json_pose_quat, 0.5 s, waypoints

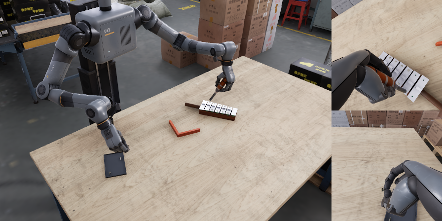R 503 -324 112, 13 48 -87, 81 -56 -19, 0, tips 18 40 107, 25 54 108, 6 45 64, -14 43 57. L 582 321 162, -45 -12 -89, -89 4 45, 21, tips 17 -27 124, 25 -64 124, 6 -65 124, -14 -43 56. Base. Camera 1245 -892 991, -53 60 -59, 75 66 -1
{"right": {"position": [0.503, -0.324, 0.112], "rotation": [0.194, -0.867, -0.428, -0.169], "gripper": 0.000, "thumb": [0.018, 0.040, 0.107], "index": [0.025, 0.054, 0.108], "middle": [0.006, 0.045, 0.064], "ring": [-0.014, 0.043, 0.057]}, "left": {"position": [0.582, 0.321, 0.162], "rotation": [0.207, 0.684, -0.689, -0.118], "gripper": 0.021, "thumb": [0.017, -0.027, 0.124], "index": [0.025, -0.064, 0.124], "middle": [0.006, -0.065, 0.124], "ring": [-0.014, -0.043, 0.056]}, "base": [0.000, 0.000, 0.000]}

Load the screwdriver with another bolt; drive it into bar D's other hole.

{"right": {"position": [0.569, -0.240, 0.142], "rotation": [0.398, -0.750, -0.468, -0.245], "thumb": [0.019, 0.042, 0.105], "index": [0.025, 0.051, 0.106], "ring": [-0.013, 0.042, 0.057]}, "left": {"position": [0.577, 0.254, 0.202], "rotation": [0.167, 0.648, -0.735, -0.112], "gripper": 0.007, "thumb": [0.020, -0.059, 0.111], "index": [0.025, -0.051, 0.120], "middle": [0.006, -0.048, 0.117], "ring": [-0.013, -0.042, 0.056]}}
